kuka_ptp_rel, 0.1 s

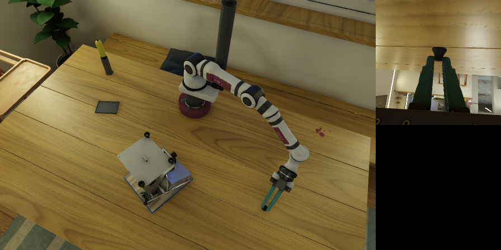R joints -69 77 46 -80 74 91, 380 474 43, 76 -16 -63, 20 98 -1, 13. Camera 768 315 1054, -51 -23 -83, -41 91 -1

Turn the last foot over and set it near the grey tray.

PTP_REL {A1 1.04, A2 -1.36, A3 0.58, A4 2.63, A5 1.33, A6 -2.66}
GRIP(0.3)
